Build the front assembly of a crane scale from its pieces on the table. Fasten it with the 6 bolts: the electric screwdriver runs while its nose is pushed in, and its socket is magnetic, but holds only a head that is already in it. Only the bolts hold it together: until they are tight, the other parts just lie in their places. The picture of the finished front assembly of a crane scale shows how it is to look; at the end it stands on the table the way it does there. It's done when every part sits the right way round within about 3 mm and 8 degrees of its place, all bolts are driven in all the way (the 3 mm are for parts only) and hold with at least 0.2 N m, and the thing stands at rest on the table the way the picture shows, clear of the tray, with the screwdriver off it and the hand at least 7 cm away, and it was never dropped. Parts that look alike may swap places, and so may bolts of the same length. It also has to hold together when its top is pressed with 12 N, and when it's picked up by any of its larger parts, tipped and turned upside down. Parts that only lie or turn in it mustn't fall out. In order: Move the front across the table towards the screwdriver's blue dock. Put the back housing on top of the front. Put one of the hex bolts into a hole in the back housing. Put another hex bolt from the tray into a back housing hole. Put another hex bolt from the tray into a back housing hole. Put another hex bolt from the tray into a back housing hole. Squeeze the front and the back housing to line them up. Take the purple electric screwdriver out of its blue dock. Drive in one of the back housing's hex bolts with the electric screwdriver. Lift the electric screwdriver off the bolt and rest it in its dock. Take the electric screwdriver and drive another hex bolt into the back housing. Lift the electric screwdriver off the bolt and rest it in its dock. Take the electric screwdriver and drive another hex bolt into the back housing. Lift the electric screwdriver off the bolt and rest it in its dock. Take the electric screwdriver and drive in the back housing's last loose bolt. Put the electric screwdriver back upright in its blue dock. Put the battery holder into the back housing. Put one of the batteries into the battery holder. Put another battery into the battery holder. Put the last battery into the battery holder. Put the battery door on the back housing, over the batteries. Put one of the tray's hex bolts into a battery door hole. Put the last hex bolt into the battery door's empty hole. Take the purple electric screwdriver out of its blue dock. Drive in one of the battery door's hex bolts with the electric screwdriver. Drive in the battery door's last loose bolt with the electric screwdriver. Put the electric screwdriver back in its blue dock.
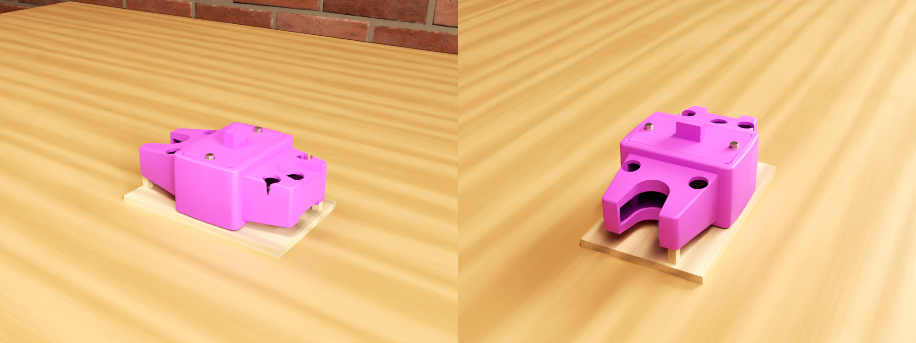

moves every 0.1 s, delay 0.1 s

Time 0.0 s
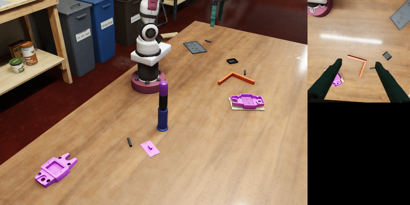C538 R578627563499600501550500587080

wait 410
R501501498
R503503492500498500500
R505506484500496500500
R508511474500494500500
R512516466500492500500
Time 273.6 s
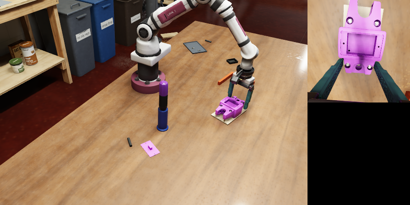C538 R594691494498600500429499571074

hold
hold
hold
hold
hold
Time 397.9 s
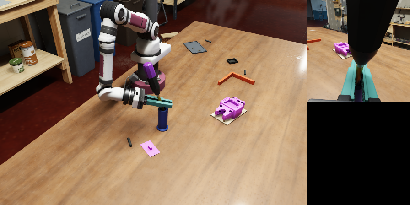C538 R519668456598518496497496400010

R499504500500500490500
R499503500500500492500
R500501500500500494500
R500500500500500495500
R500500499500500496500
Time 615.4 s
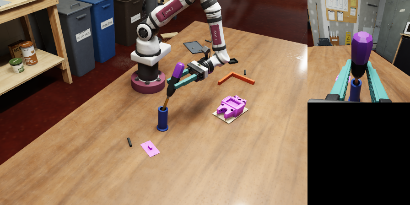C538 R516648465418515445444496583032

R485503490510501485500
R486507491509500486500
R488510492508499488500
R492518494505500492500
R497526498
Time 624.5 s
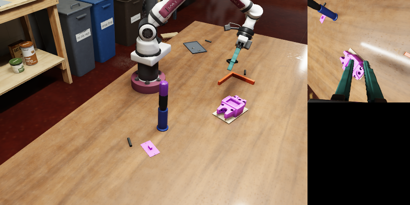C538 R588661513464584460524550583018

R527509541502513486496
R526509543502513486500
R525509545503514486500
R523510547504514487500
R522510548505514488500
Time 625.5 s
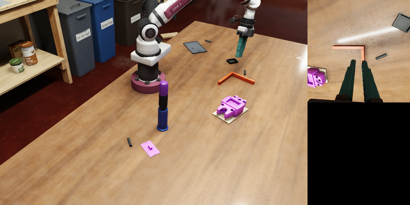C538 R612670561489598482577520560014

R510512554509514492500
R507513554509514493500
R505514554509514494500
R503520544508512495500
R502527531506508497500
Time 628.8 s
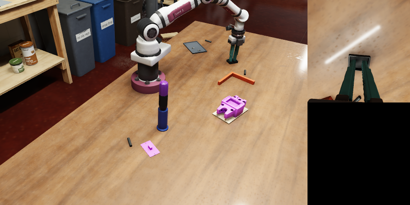C538 R617695594500600501594500534014

R500501500500500500500
R500500500
hold
hold
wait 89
R500498500
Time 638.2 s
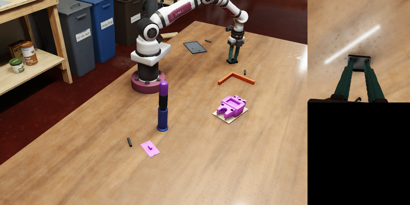C538 R617696594500600501594499534024

R500492499
R501485496500501500500
R503478487500504500500
R506476475500506500500
R507480463500509500500
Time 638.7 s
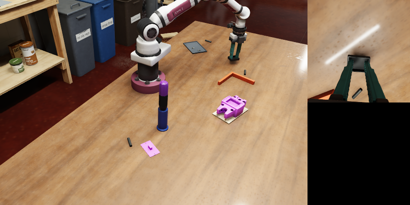C538 R618687589501600502595499530026

R507484454499512501500
R506486451499513501500
R504487450499513500500
R503488449499514500500
R501488449499514501500
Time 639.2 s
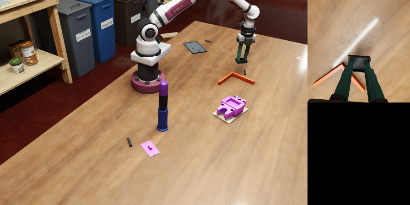C538 R620679563501600502600499507025

R499489449499513501500
R496490449499513500500
R494490449499514500500
R492491449499515500500
R490492450499515501500
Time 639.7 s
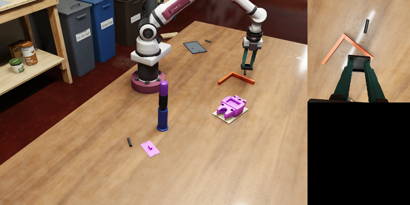C538 R618674538501600502599499484025

R487493451499514501500
R485493450499514501500
R483495451499515500500
R480496452499515500500
R477497453499515501500
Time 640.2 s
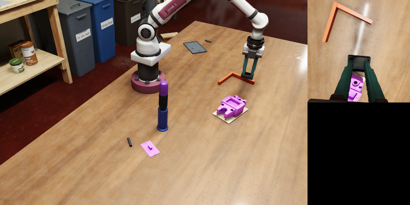C538 R609671512502600501591499459024

R475498454500516501500
R473499455499516501500
R470501457499515501500
R470506461499514501500
R476514470499512501500
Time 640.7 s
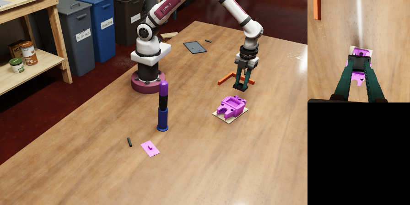C538 R592671486502600501574499433024

R483521481499508501500
R491521491499504500500
R497515497
R499507499
R500502500
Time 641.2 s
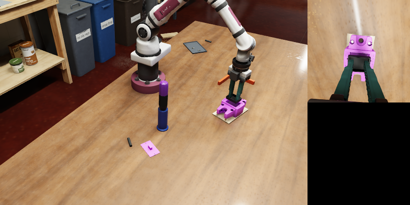C538 R587679481502600500569499428024

hold
hold
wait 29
R500500500499500501500
R501501500497500501500
R501501499496500501500
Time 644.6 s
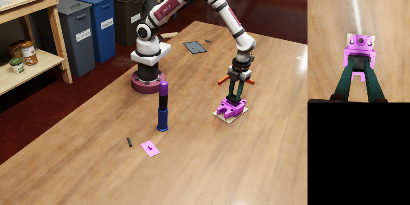C538 R587679481501600500569499428024

R501501499496500501500
R500501500495500501500
R500501500495500501500
R500501500495500502500
R500501500495500502500
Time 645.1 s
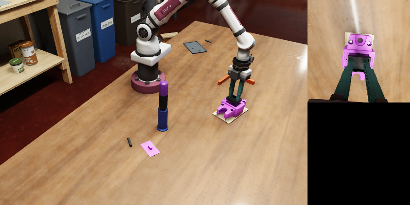C538 R588679481499600491569494428024

R501501500495500501500
R501501500495500501500
R500501499495500501500
R500501499495499501500
R501501500495499502500
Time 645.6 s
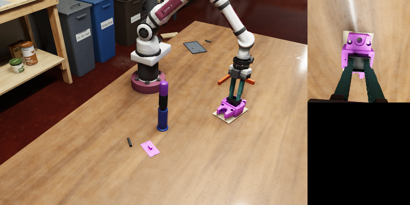C538 R588680481497598482570489429024

R500500500496500502500
R500501500497500501500
R500503500
R500505500
R500504500
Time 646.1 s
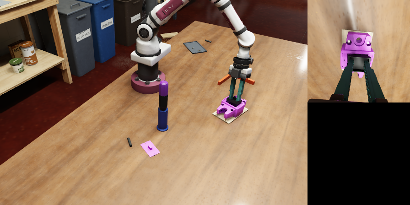C538 R588680481495597476570486430024

R500502501
R500501502
R500501503501500500500
R501501503503501499500
R501501502506501498500
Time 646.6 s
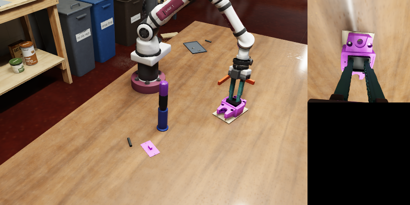C538 R588682481495597476570487430025

R500502501509501498500
R500503501511500498500
R500503500511500497500
R500503500509500498500
R500502500507500499500
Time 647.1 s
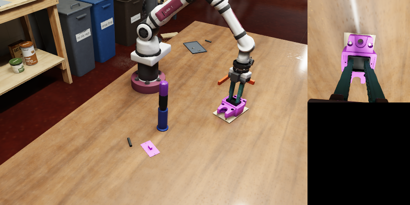C538 R588683482498600492569495428024

R500502499504500499500
R499503499
R499504500
R500503500
R500503500
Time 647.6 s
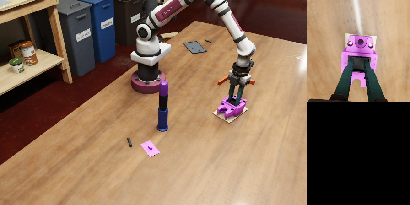C538 R588685482500600499569499428024

hold
hold
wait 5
R500501500500500500492
hold
R500500500500501500494
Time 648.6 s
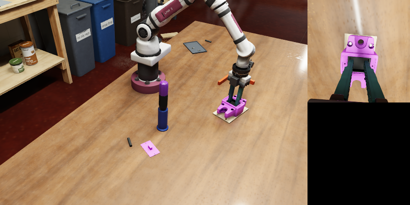C538 R588686482500600499569499428020

hold
R500500500500500500500
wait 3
R500500500500500500505
hold
hold
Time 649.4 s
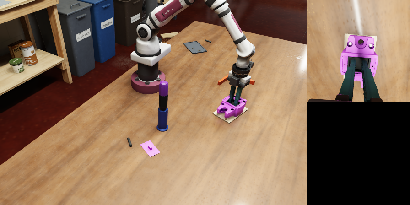C538 R588686482500600499569499427014

hold
R500500500500500500497
hold
hold
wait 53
R500498500
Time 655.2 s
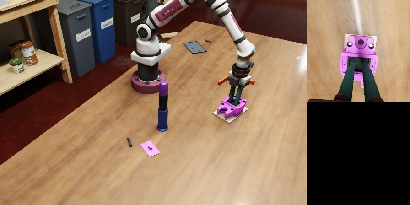C538 R588686482500600499569499427016

R500491500
R500484502500498500506
R503479508500494500500
R507479515500489500500
R510484520501485500500
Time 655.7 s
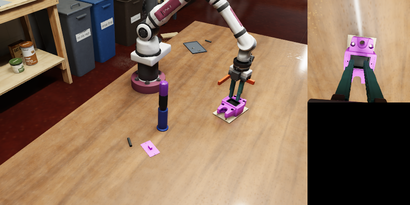C538 R589679484500600499573499432022

R511491523501482501504
R511494525501481501500
R511495525501481500504
R511495525501481500500
R511496525501481500504
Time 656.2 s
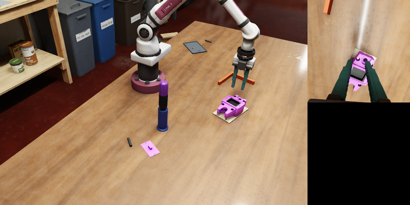C538 R596674497500600499591500459030

R511496525501482500500
R511497525501482500503
R511497525501482500500
R510498525501481500504
R510499525501481500500
